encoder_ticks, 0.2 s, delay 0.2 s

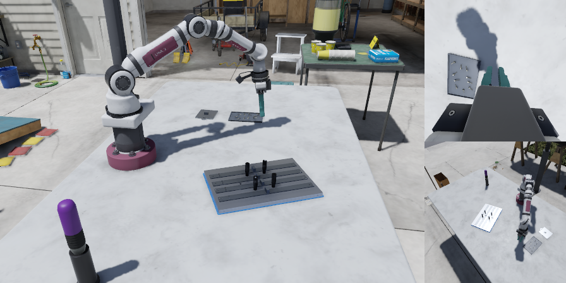R joints -38 57 65 -20 63 14, 436 326 826, 10 2 -99, 16 -99 0, 14. Camera 501 -946 1355, -19 87 -46, 98 20 -3
1616,2696,2782,1817,2761,2205,14

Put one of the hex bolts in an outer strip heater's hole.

1525,2733,2750,1821,2737,2167,14
